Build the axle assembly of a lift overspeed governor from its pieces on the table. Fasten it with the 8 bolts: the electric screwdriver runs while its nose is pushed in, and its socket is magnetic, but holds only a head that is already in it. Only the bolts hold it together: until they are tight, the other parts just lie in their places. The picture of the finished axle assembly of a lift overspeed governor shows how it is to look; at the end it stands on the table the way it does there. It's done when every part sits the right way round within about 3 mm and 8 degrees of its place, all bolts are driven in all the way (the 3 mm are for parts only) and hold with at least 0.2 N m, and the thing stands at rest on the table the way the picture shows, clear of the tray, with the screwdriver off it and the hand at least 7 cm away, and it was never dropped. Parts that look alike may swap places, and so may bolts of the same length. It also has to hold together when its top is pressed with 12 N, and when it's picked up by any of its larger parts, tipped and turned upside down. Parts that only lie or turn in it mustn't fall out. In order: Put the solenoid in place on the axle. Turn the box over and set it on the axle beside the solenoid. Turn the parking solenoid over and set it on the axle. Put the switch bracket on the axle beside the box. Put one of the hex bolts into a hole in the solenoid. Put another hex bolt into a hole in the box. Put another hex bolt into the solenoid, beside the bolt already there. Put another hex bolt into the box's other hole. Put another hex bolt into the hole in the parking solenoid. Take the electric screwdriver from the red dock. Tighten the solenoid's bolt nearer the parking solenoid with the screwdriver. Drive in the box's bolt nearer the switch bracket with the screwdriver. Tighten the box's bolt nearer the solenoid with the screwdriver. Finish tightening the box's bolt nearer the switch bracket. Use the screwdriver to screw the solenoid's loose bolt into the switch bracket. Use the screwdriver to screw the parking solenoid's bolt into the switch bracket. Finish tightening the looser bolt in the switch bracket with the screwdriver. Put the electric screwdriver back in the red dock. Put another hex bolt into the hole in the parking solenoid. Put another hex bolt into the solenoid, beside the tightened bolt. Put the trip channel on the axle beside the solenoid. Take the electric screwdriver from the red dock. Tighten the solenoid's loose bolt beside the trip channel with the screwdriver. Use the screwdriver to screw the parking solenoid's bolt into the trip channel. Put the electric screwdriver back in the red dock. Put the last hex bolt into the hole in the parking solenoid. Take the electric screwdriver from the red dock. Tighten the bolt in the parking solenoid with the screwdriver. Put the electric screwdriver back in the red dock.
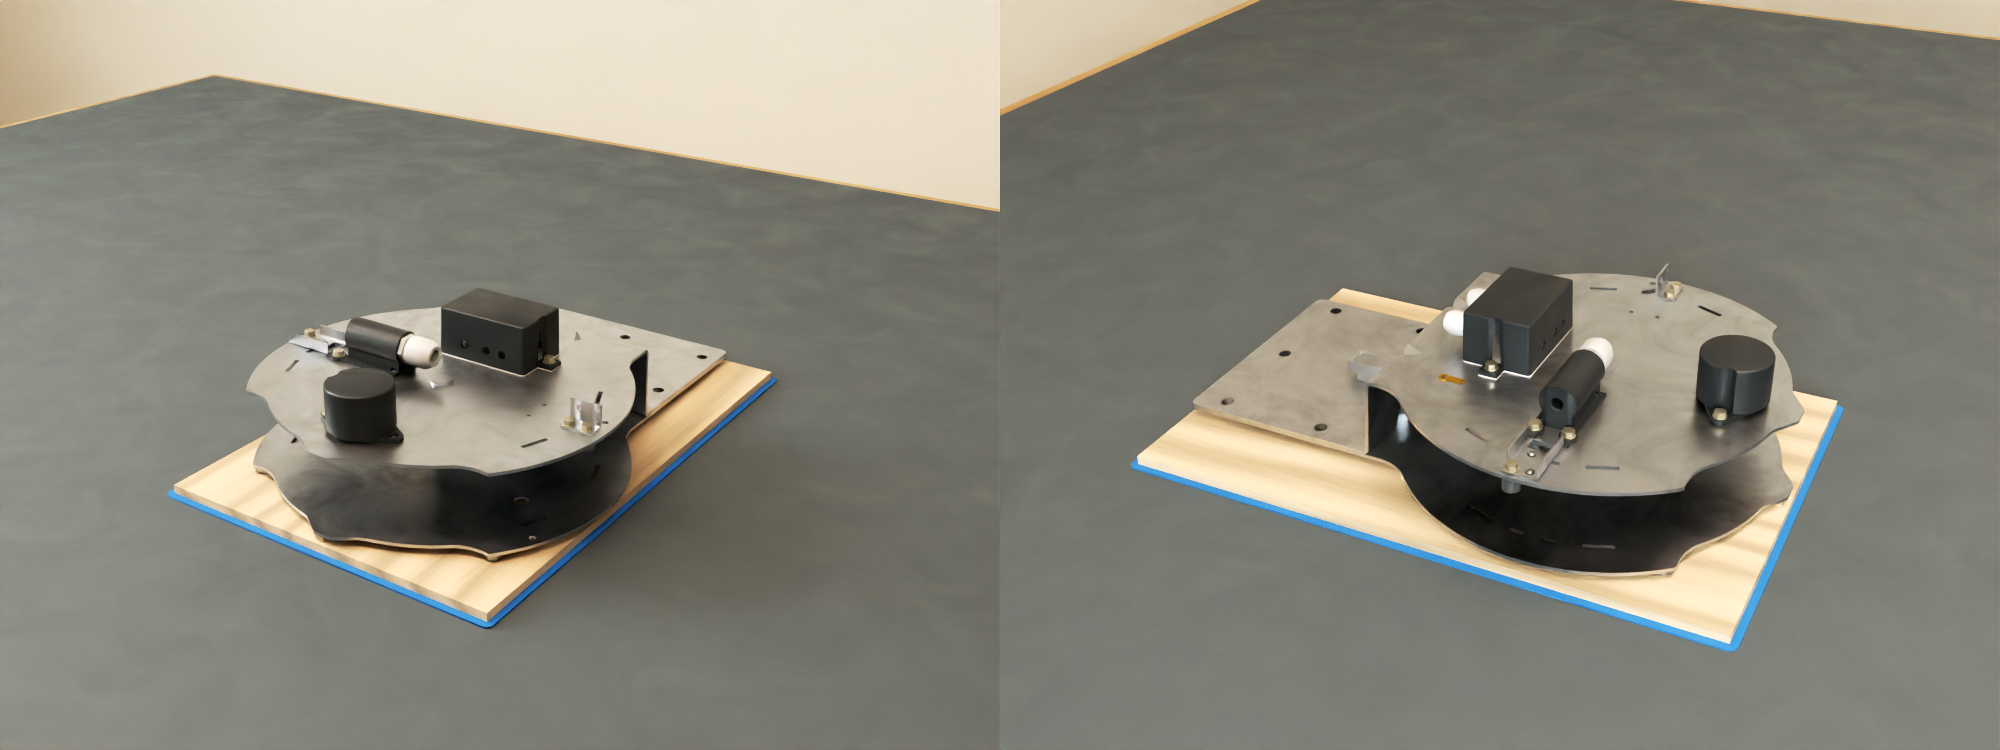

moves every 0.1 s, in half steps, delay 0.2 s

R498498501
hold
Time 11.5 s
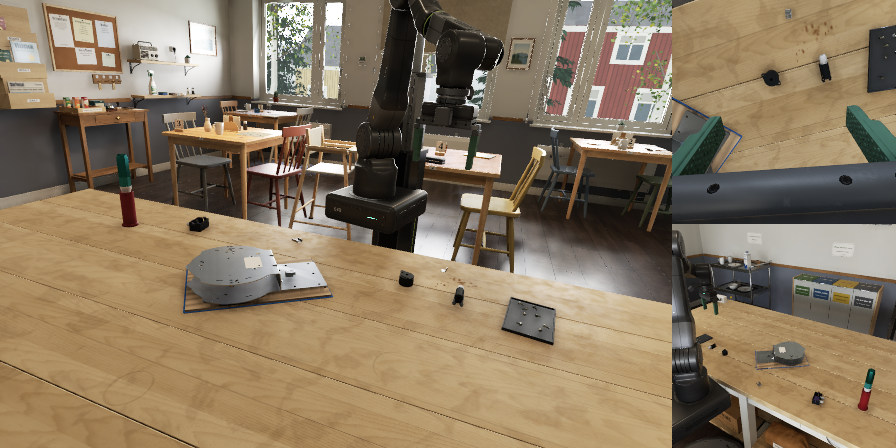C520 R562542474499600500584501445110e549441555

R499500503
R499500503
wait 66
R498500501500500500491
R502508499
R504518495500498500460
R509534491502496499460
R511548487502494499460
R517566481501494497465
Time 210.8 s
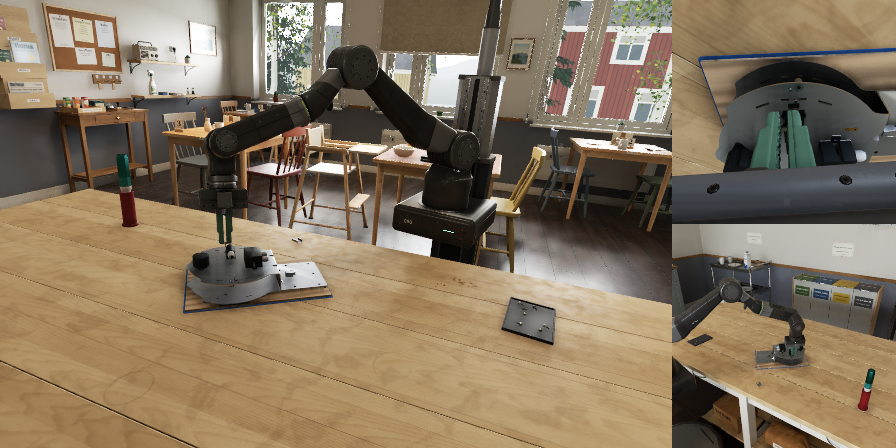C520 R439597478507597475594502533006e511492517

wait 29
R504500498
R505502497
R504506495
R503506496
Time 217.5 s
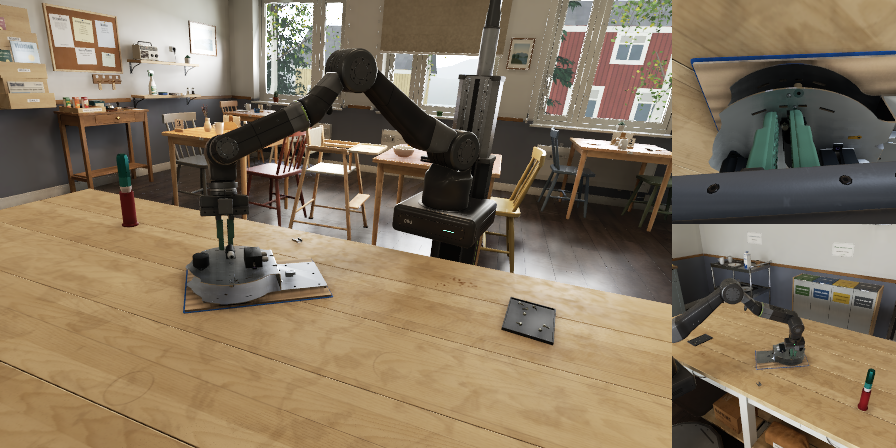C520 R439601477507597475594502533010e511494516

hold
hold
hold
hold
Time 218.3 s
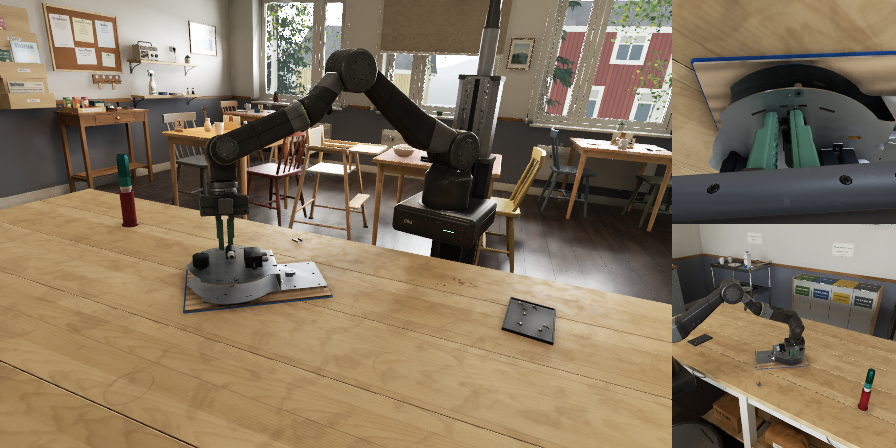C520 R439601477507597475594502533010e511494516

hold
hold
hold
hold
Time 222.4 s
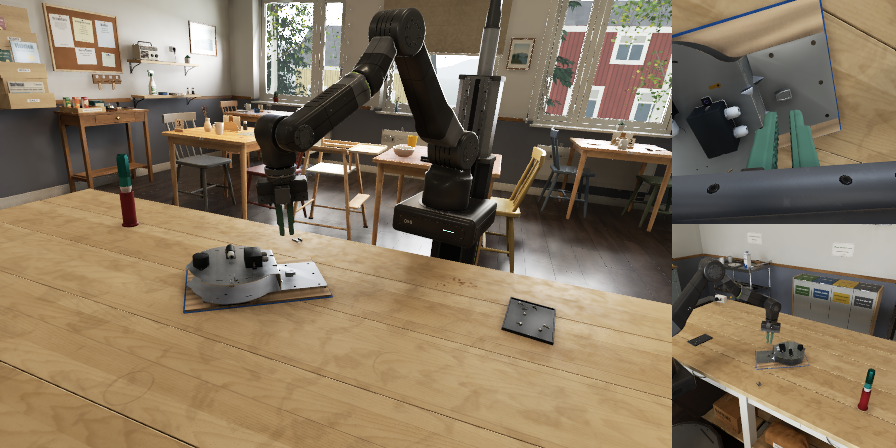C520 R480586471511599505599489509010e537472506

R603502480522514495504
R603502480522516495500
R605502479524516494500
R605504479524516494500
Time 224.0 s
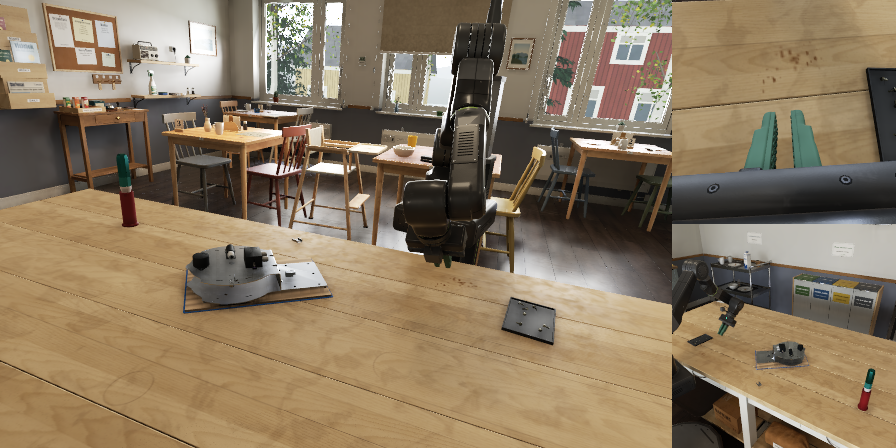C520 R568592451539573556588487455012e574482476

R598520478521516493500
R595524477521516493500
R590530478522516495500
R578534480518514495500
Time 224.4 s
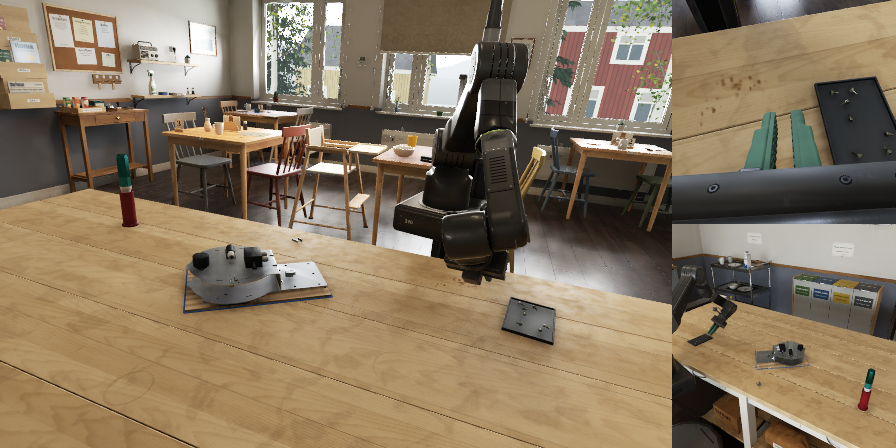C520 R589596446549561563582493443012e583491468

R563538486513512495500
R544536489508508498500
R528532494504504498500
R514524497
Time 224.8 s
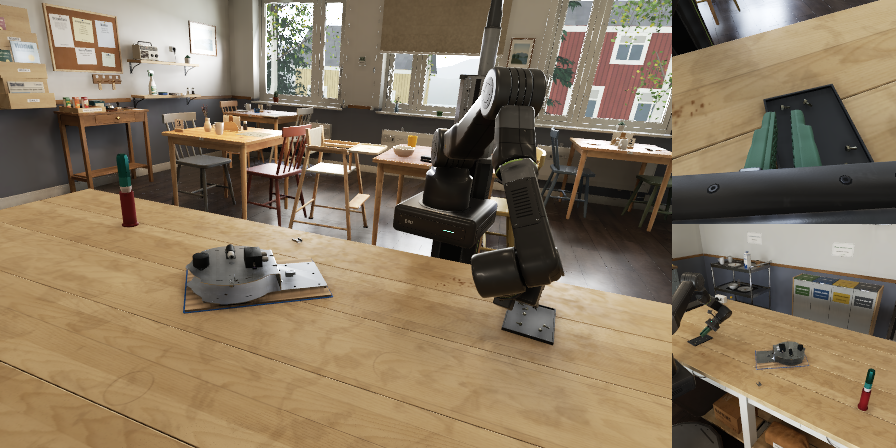C520 R607604442556550566576500435012e590503462

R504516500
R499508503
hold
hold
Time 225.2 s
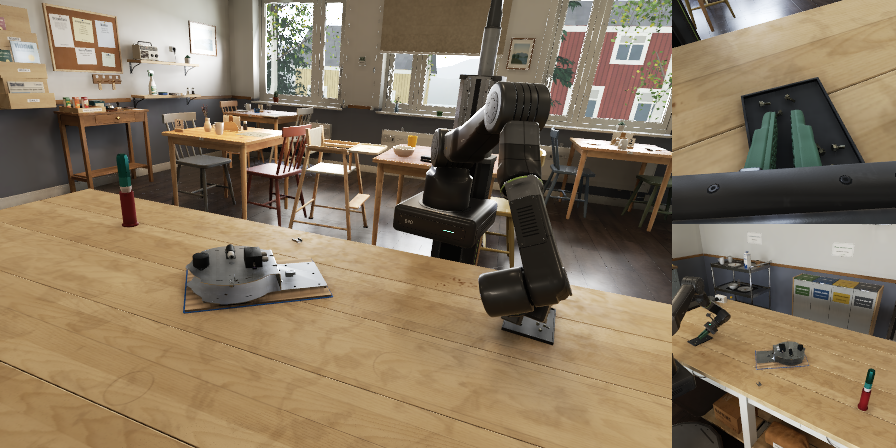C520 R611610440558548566575500434012e591508460

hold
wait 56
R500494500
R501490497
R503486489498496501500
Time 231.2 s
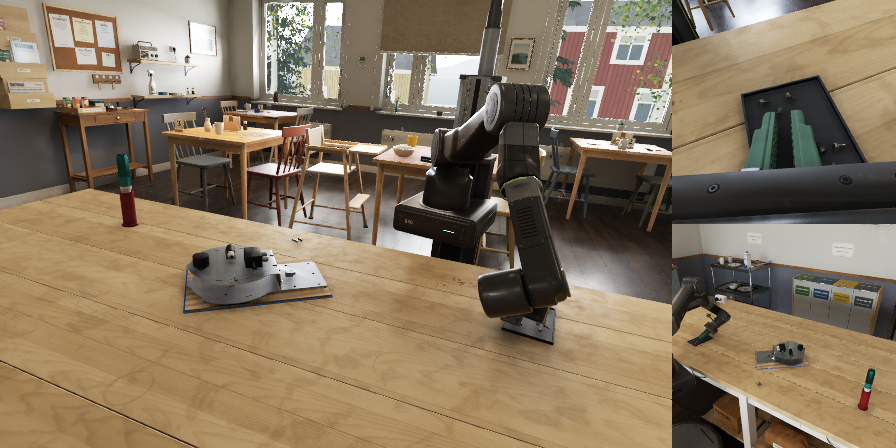C520 R611610441558548566575500434012e591509460

R502484478495488503500
R502486467486470508500
R500490459481456511500
R502498458480452513500
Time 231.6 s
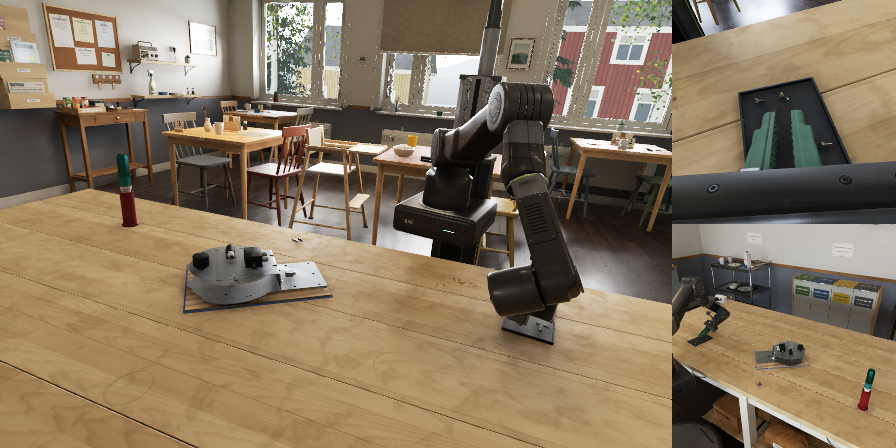C520 R611607437553551568579499439012e593508460

R499508462483460511500
R500514475489476506500
R501514486
R500512496
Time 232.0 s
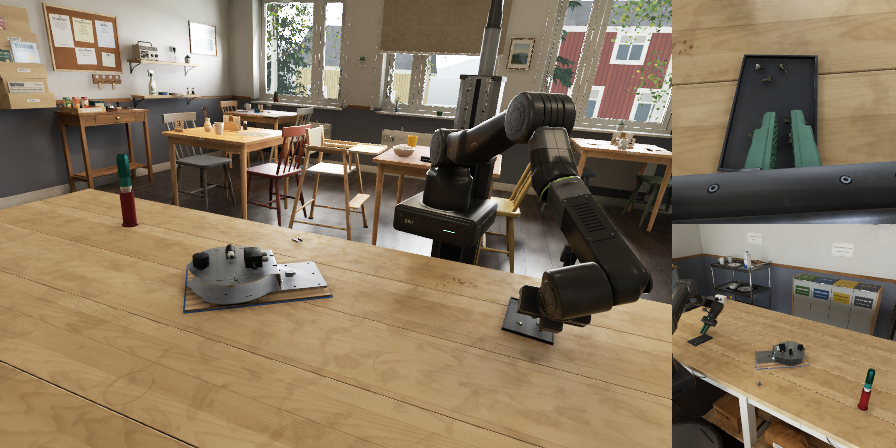C520 R611608428526564573594500466012e603512459

R500510500
hold
hold
hold
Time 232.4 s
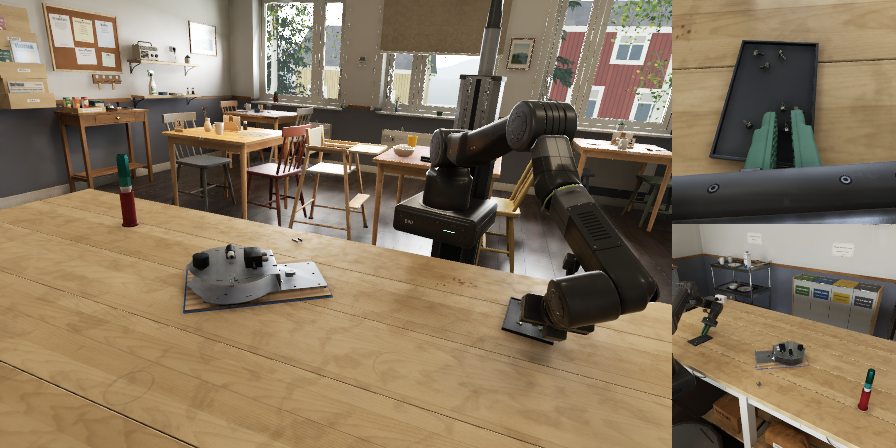C520 R611611426525564573595500468012e604516458

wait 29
R501502502
R501506502500502500500
R502508504500504500500
R500508504500504500500
R499506503
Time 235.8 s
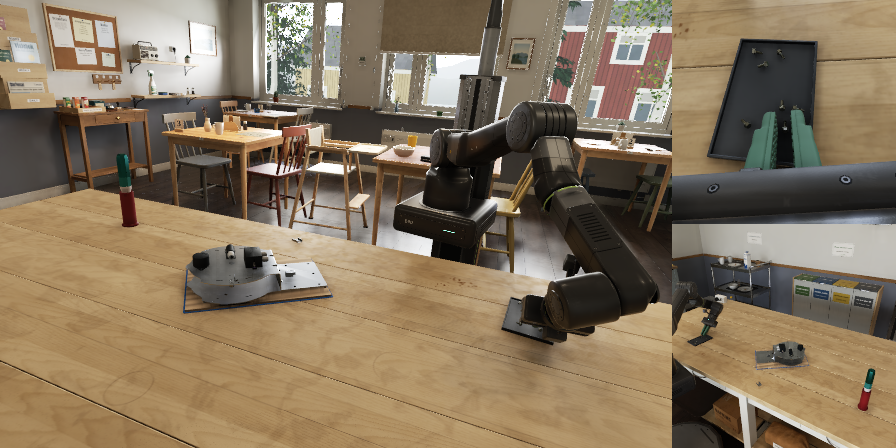C520 R612611426525564572594500467012e604517458

R498504501
hold
hold
R499498503500500500497
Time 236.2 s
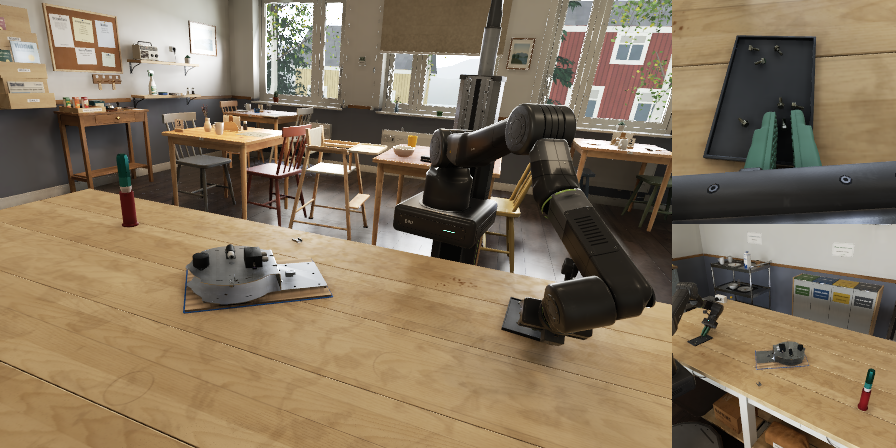C520 R612613426526564572594500465012e604518458

hold
R499498503500500500508
R501498502500500500497
hold
hold
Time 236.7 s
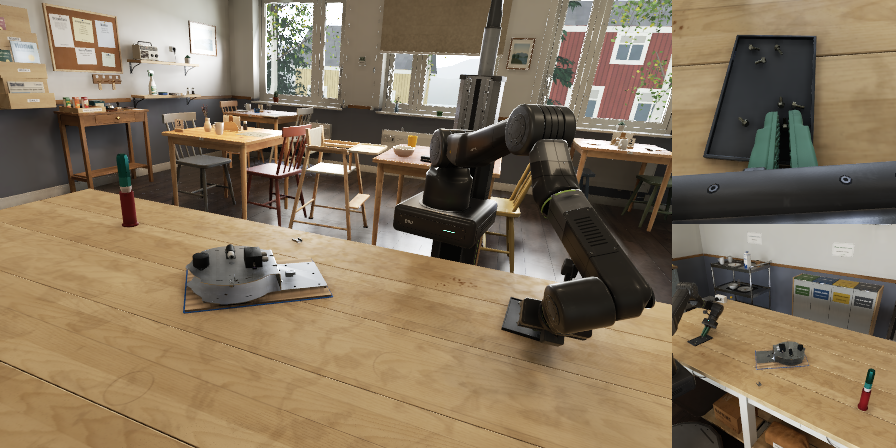C520 R611613426526564572594500465009e604518457

R499498503500500500497
hold
hold
hold
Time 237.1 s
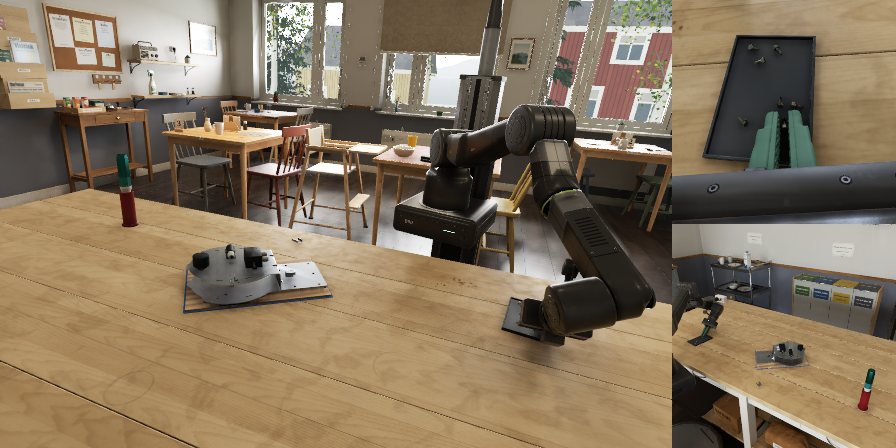C520 R612613426526564572594501465007e604518457

hold
hold
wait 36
R499498503498500501497
R499494503
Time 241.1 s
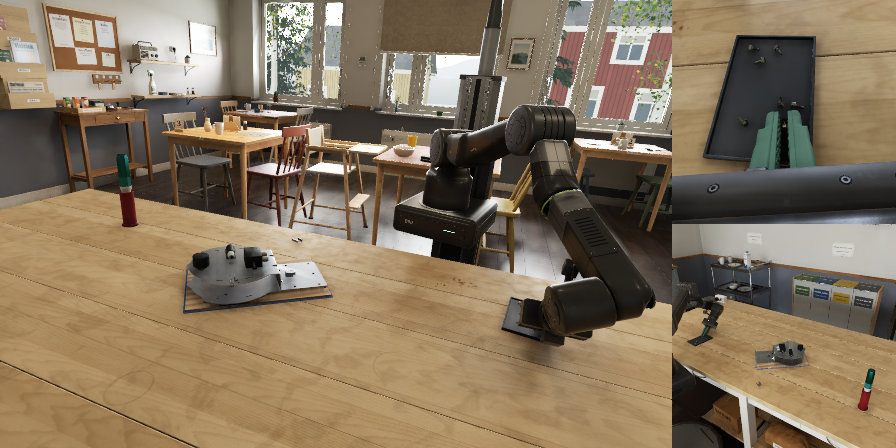C520 R612613426526564572594501465007e604518457

R499490503
R495482503
R489476504
R476472506500506504500
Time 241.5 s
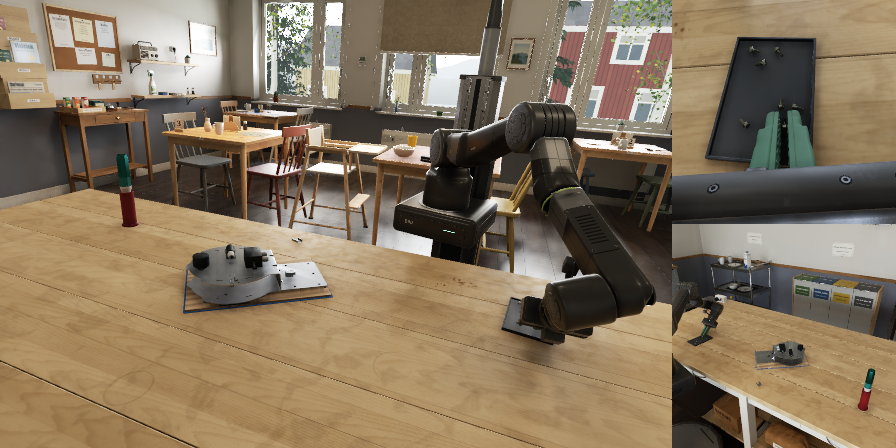C520 R611612426526564572594501465007e604517458

R459470509501516511500
R440474510500526521500
R423480513500534530500
R411486517499540532500
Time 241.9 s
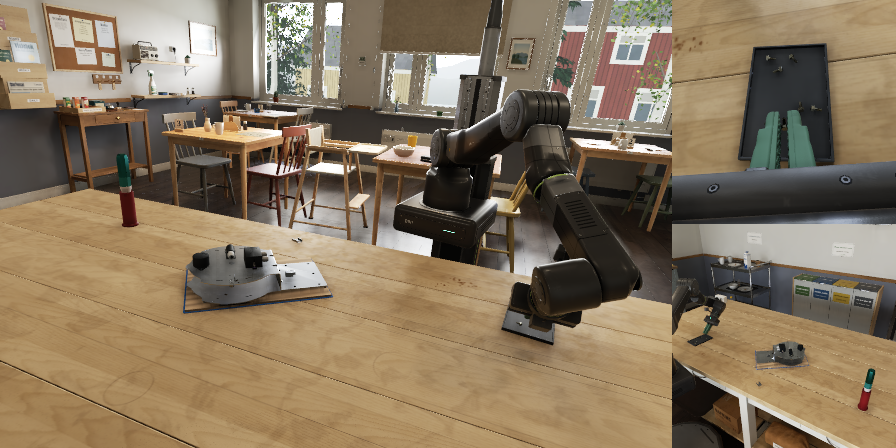C520 R605606427528566570590506458006e601511459

R402490517500540534500
R398490517500540534500
R398490517500540534500
R397490520500540534500
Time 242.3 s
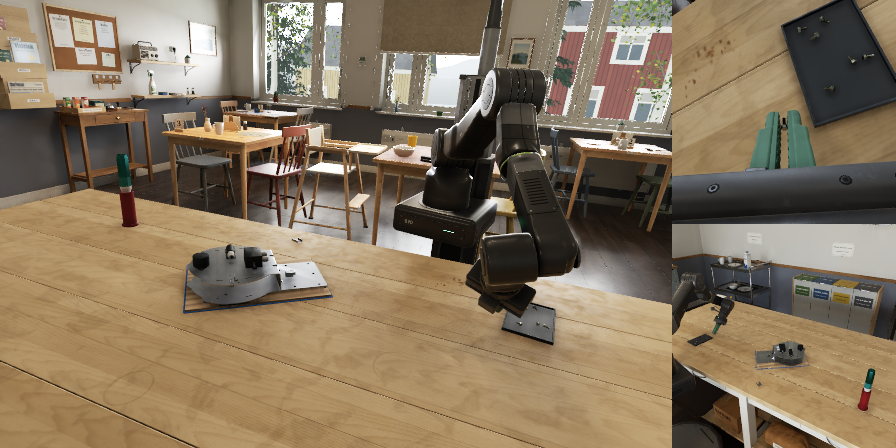C520 R585604430530573562571526434006e589502463

R397492520500540534500
R396492518499540535500
R396492518499540535500
R394492519500540534500
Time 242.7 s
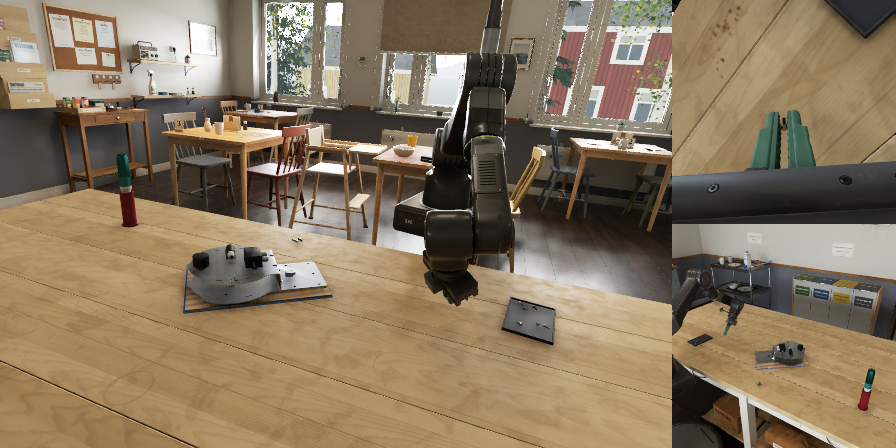C520 R563602434529580553539541417006e577495467

R393490518500540534500
R394490519500540534500
R394490519500540534500
R394492519500542534500
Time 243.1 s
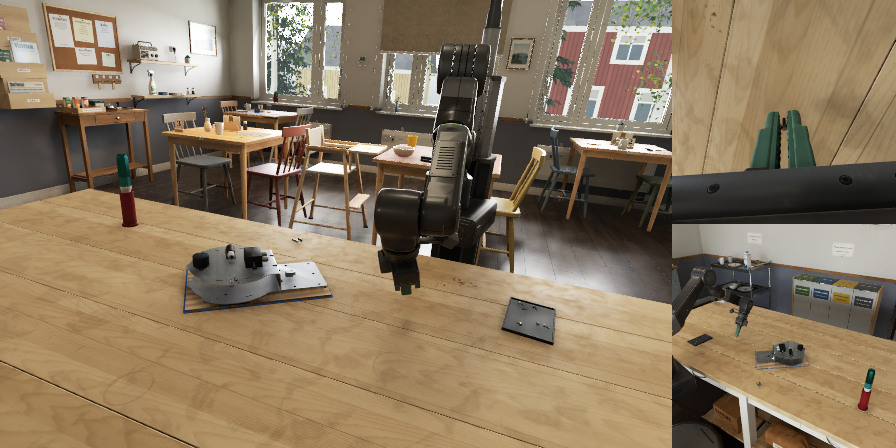C520 R540601437522587545501546411006e566491472

R393490518500542537500
R394488519500540537500
R394488519500540534500
R394490519500540534500
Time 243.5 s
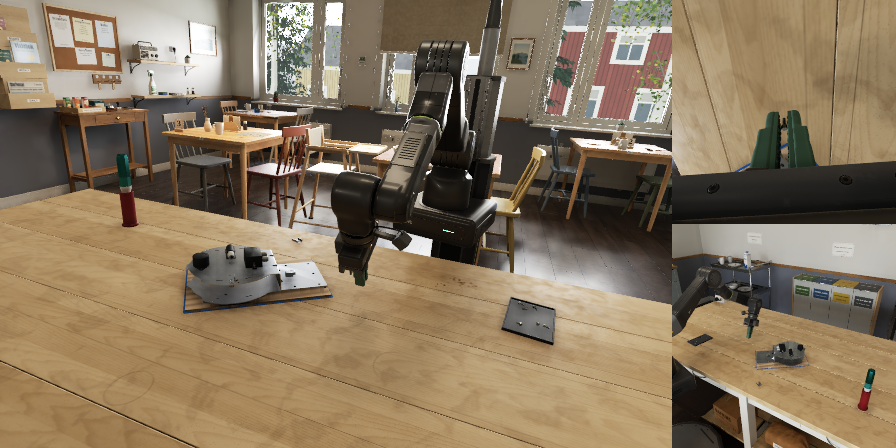C520 R517599441512591540462541417006e556490477

R394490519500540534500
R395488521500540534500
R394488524501540536500
R396490523501540536500
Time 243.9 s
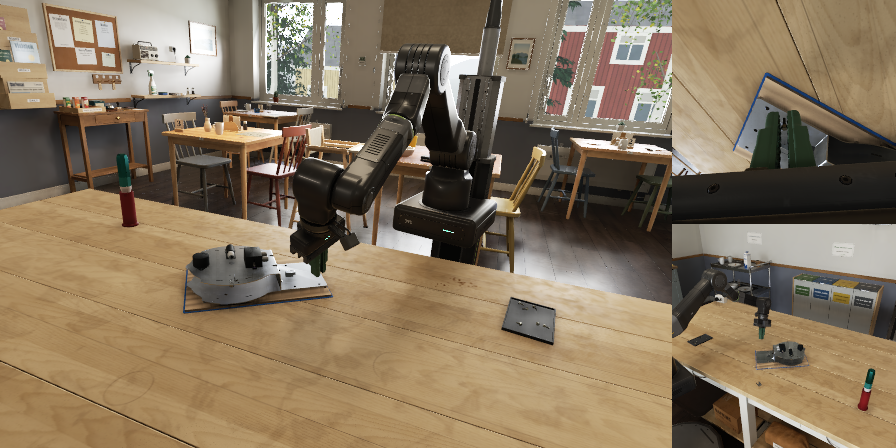C520 R494597445501593538430528434006e547492480

R400492521500538534500
R413496520499536532500
R426500520500532530500
R448504517500520521500
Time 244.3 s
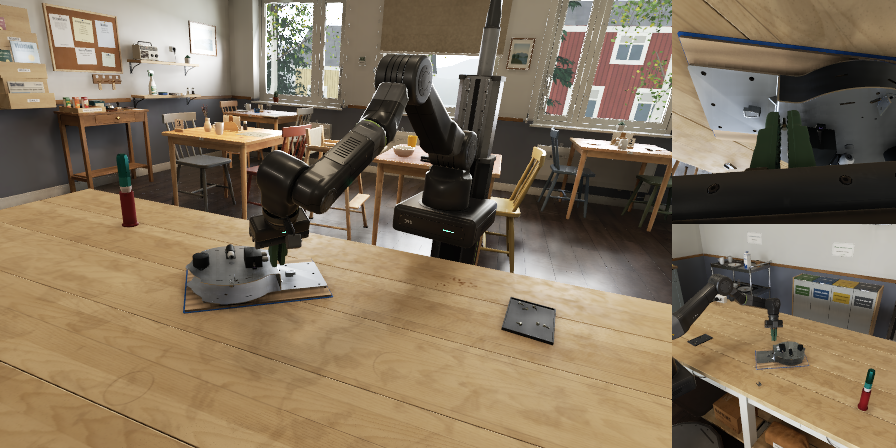C520 R472595450489591540409508459006e538497482

R465506515500508509500
R483506511
R494506506
hold
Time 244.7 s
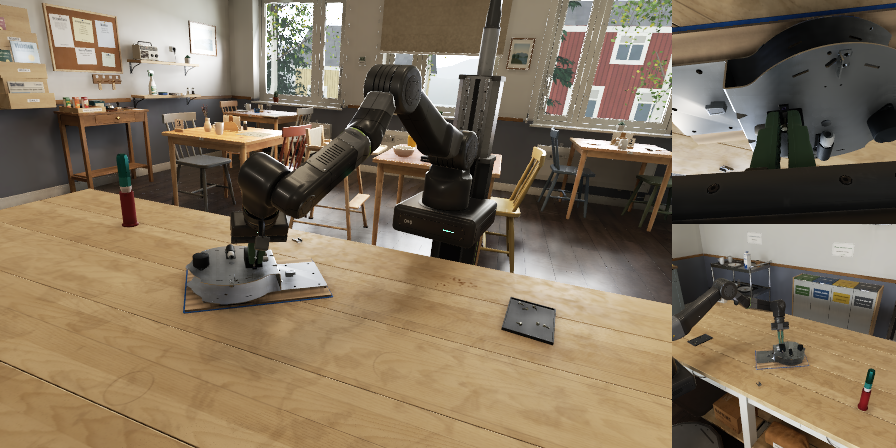C520 R461596453484589542404497471006e533503483

R501500502
hold
hold
R503498501
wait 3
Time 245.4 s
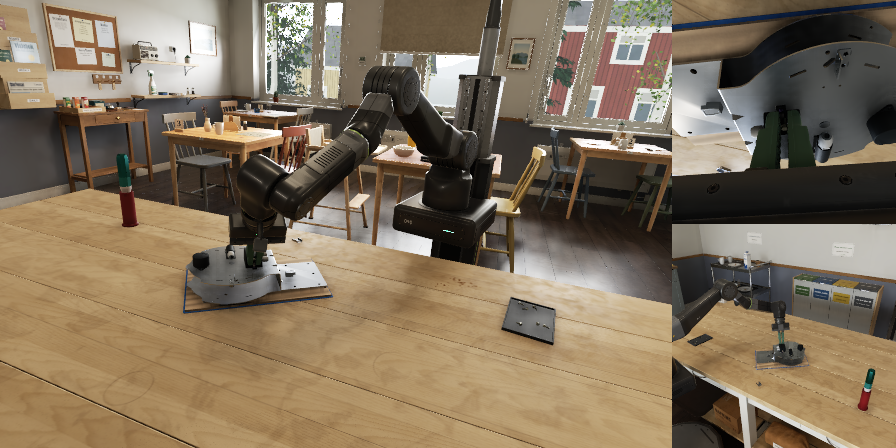C520 R461597454484589542405497470006e532503483

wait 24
R501500502
R504502503
R504506503
R504508503
R503508501
R503506501
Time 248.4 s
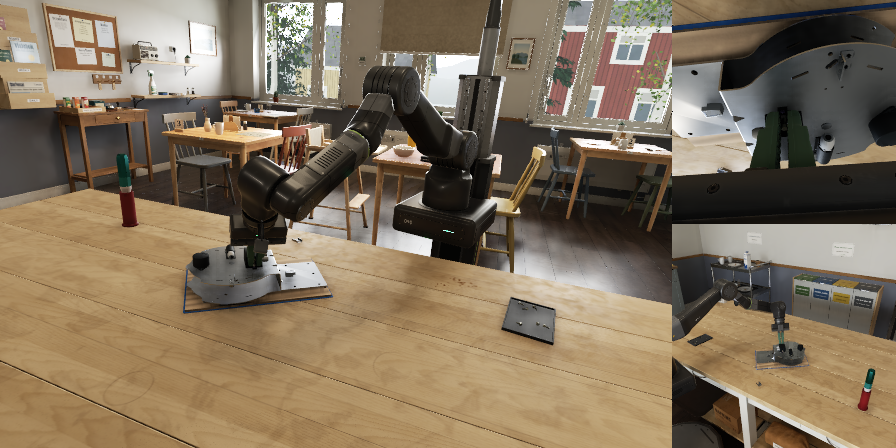C520 R461598454484589542405497470006e532503483

hold
R501502502
hold
R503500501
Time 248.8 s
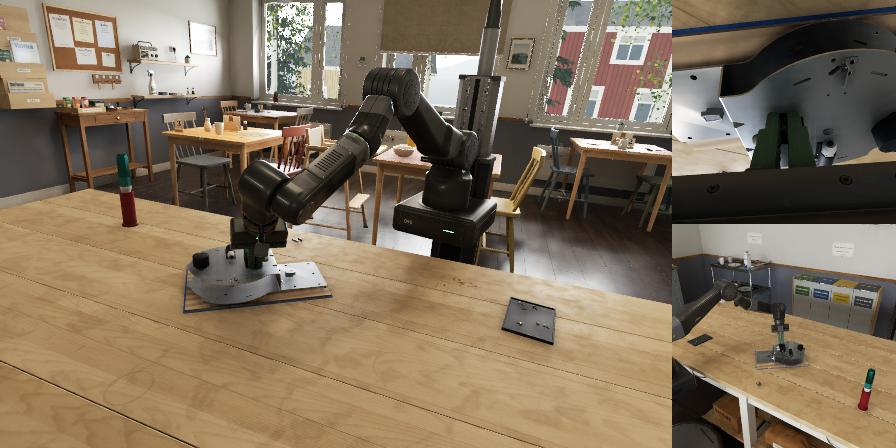C520 R461599454484589542405497470006e532504483

hold
hold
R501500502
hold
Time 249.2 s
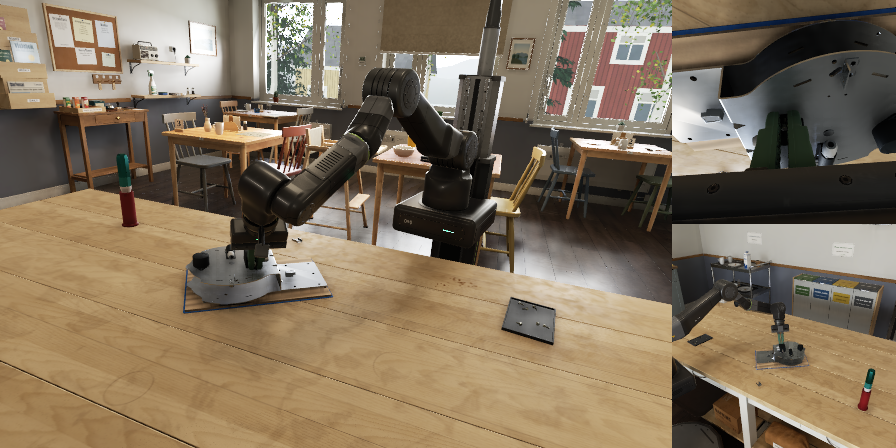C520 R461600454484589542405497470006e532504483

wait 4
R501500502
hold
R502502504
hold
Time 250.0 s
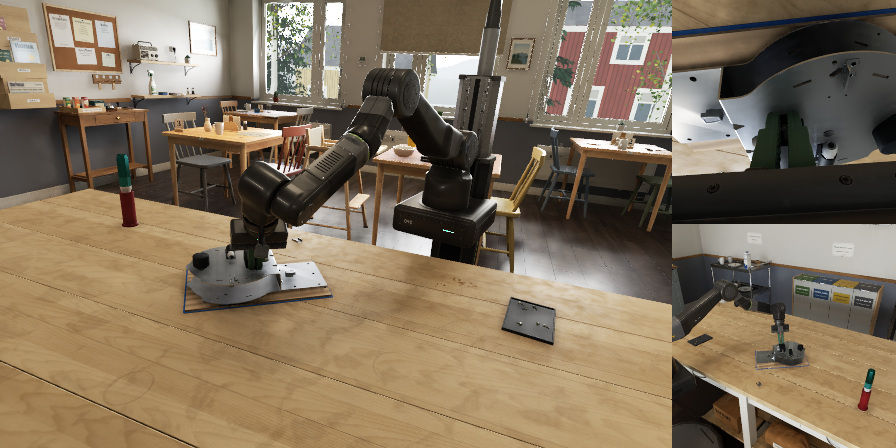C520 R461600454484589542405497470006e532504483

hold
R501498502
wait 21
R501498502500500500504
hold
hold
hold
hold
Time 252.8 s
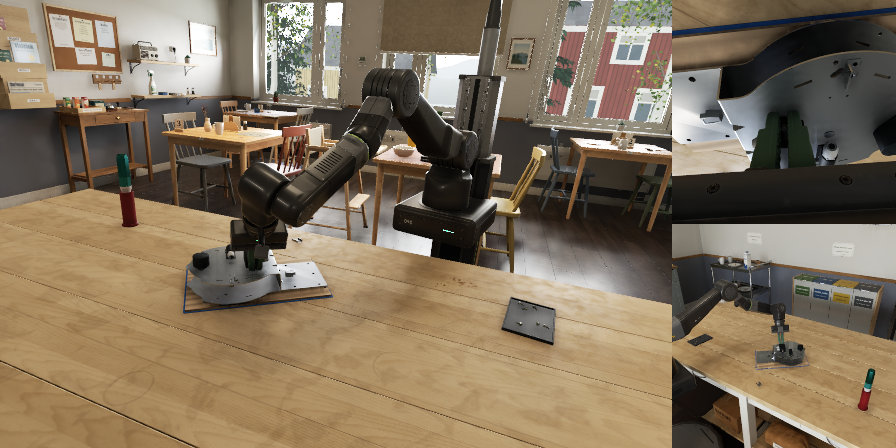C520 R461600454484589542405497470006e532505483

hold
hold
hold
hold
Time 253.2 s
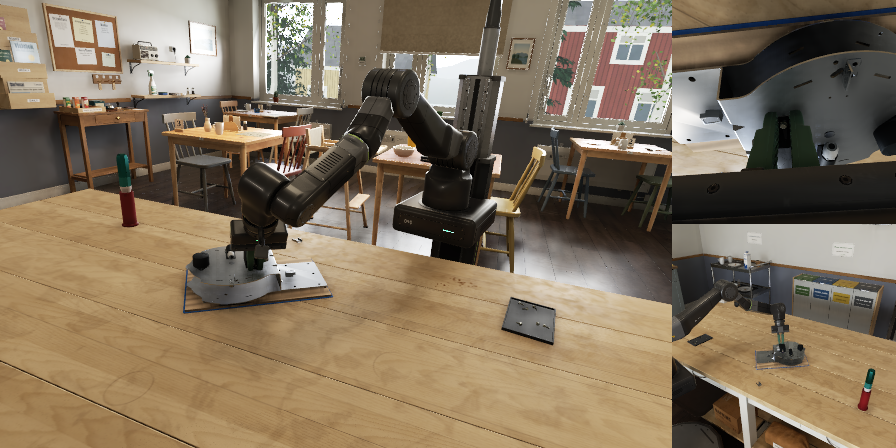C520 R461600454484589542405497470010e532505483

hold
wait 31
R502492499
R505486497
R511478494
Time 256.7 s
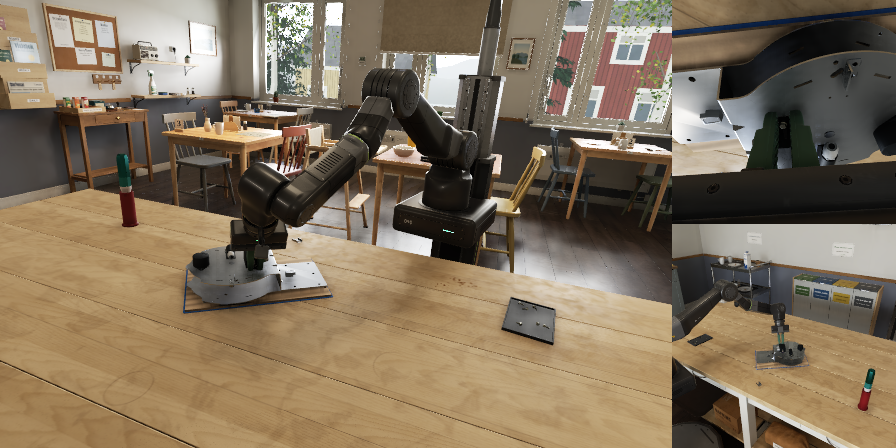C520 R461600454484589542405497470010e532505483

R518476490497500499500
R532476487494498497500
R551482485489496492500
R573490483483492486500
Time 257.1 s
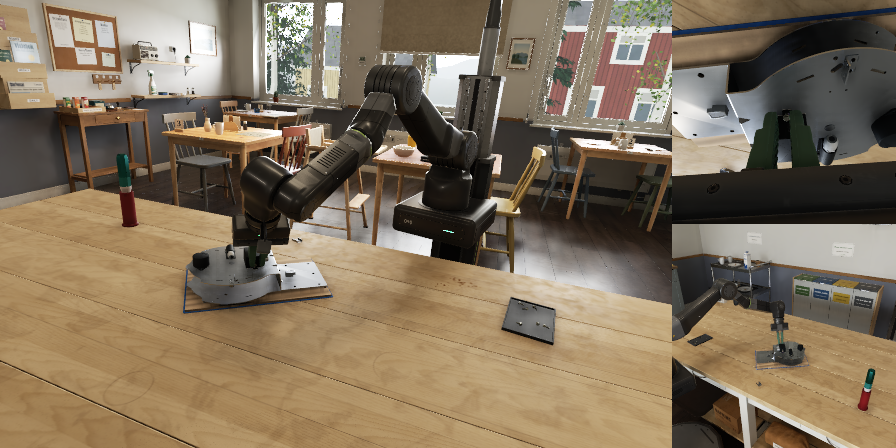C520 R463597453484590541405497470010e533502483

R586498482479490482500
R600504483476490481500
R608508484474490482500
R609508483473490480500
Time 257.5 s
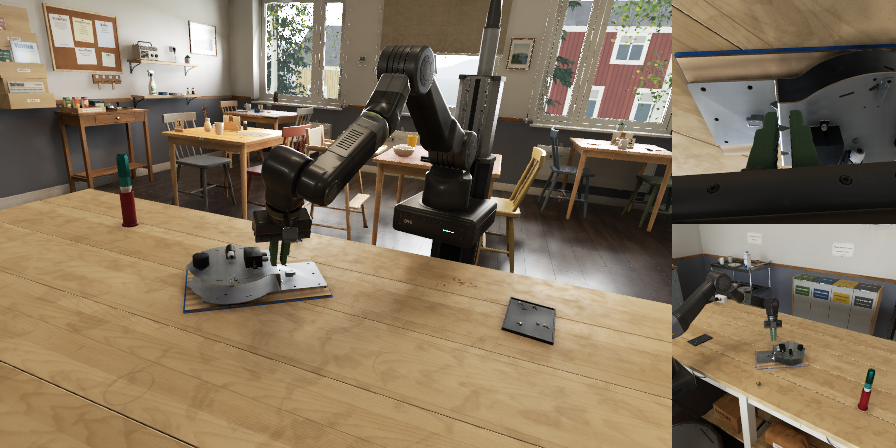C520 R477595449491595530406502465010e540491485

R609508483475488480500
R609510483475488480500
R609510483475490480504
R609510483475490480500
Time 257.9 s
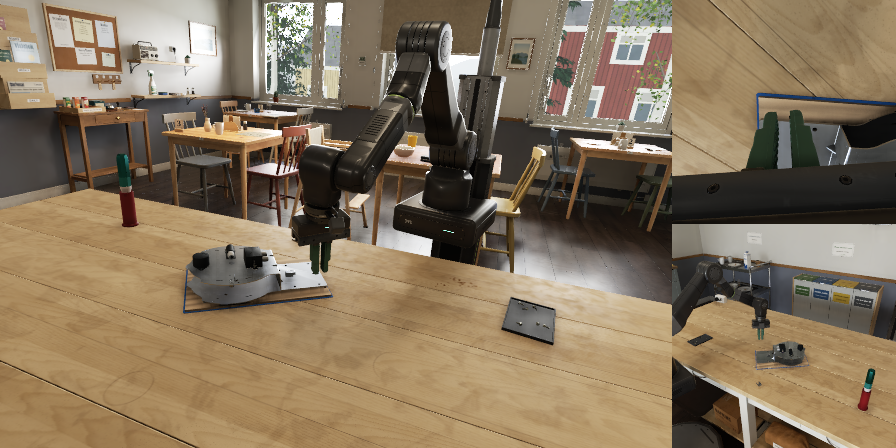C520 R500597445502599512410507457010e549479489

R611508482473488480500
R612506484473488480500
R612506484475488480505
R609506483475488480500
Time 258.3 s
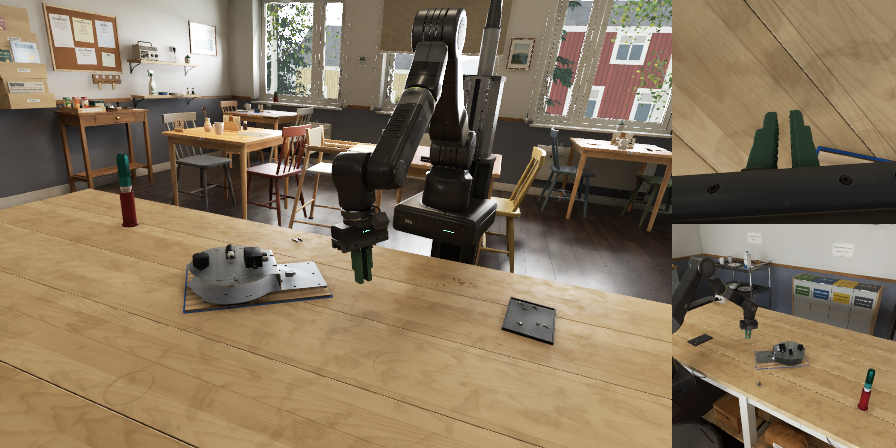C520 R524600441516598494415511448010e557472491

R609508483475488480497
R610508485474490478500
R610508485474490478500
R610504485473488480500
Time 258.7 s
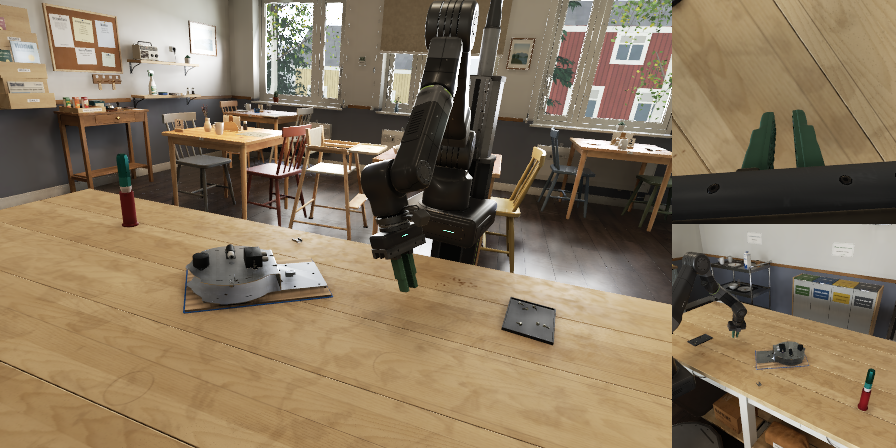C520 R548601437531593478422512438015e563469491

R610504485473488480500
R610502488472488479500
R609502486474488478500
R610502485475488480500
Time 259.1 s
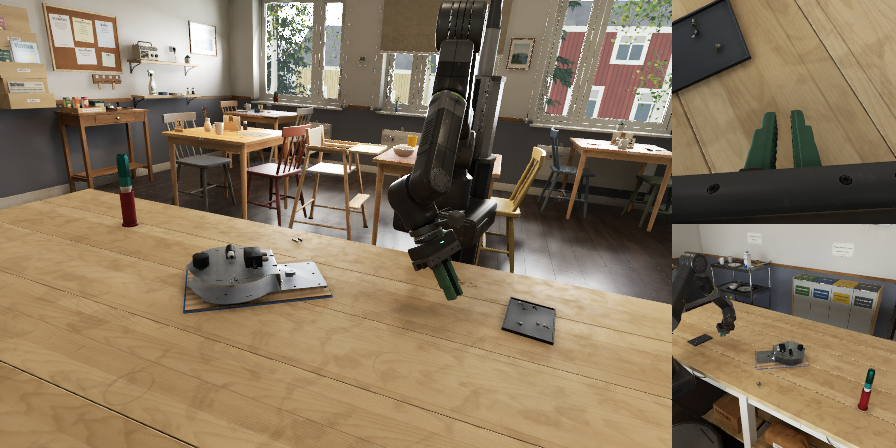C520 R572603434546581465429510430012e567470489

R609504486473488480500
R607504487472488479500
R598506487475488480500
R584512490478488480500
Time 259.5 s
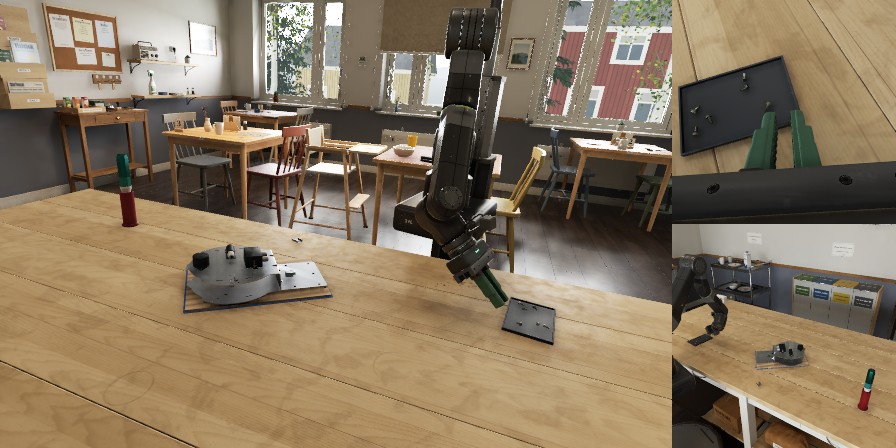C520 R596604431560566455436506423012e571474483

R565516494480492484500
R544518496488496491500
R527518499
R512514500
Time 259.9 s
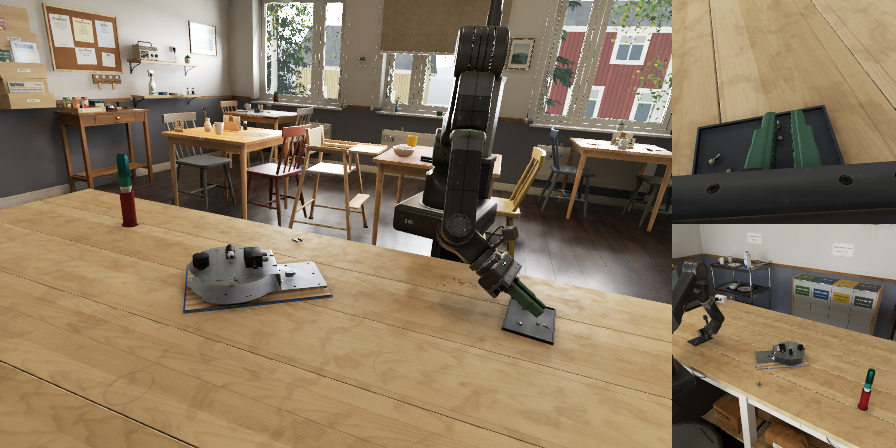C520 R614606429571550451443501418012e574484475

R504510503
hold
R498500501
hold
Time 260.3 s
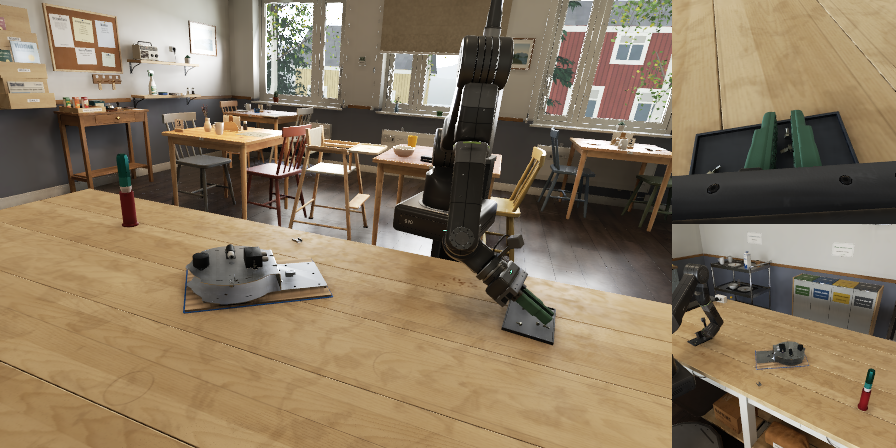C520 R617610428572548450443500418012e576488472

hold
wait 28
R499500503
R497504504
R496508502500502500500
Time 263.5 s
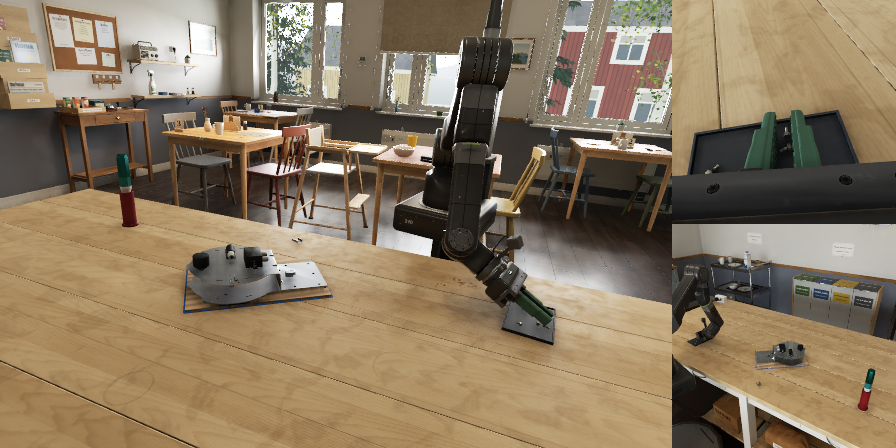C520 R617610428572548450443500418012e575488472

R498510501500504500500
R499508503
R499506503
hold
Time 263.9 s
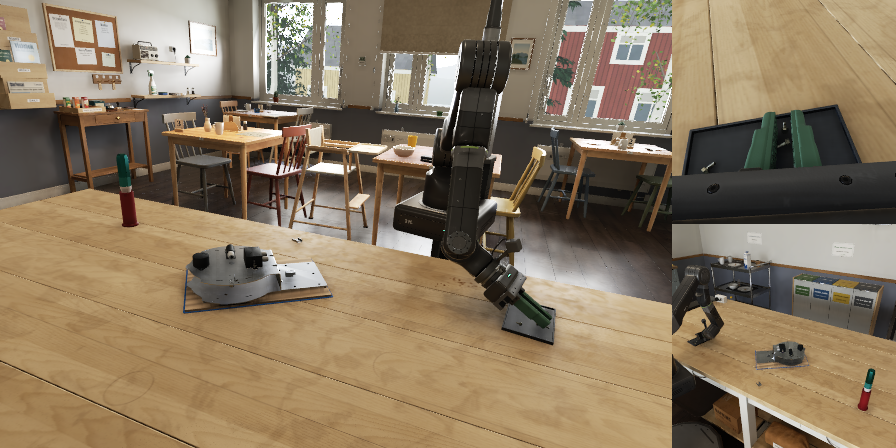C520 R617612428571548449442500419012e575489471

hold
R499498503498500501497
hold
R501498502500500500500
R501498502500500500497
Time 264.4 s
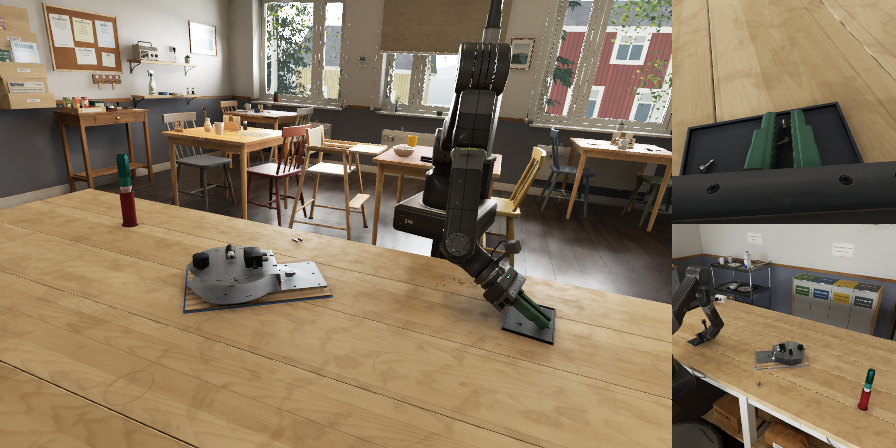C520 R617613428571548449442500419012e574490470

hold
hold
hold
hold
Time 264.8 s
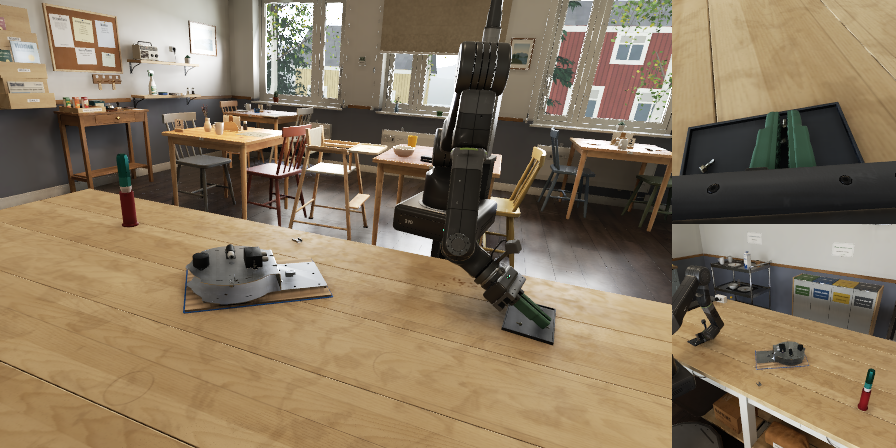C520 R617613428571548449442500419007e575490470

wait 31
R498498501500500500497
R499494503
R499488503
R496480505
R488472507
R474466510496496505500
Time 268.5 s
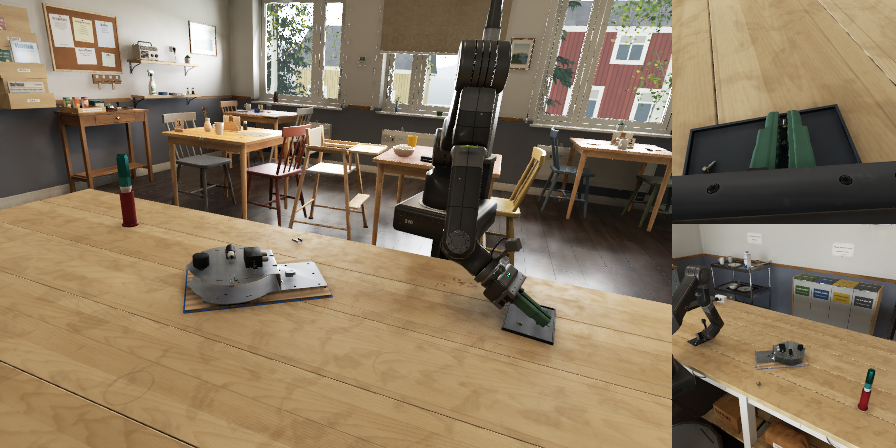C520 R616611428571548449442500419006e575489471

R458462514490492510500
R437464519484488516500
R422470525480484522500
R409474530478482526500
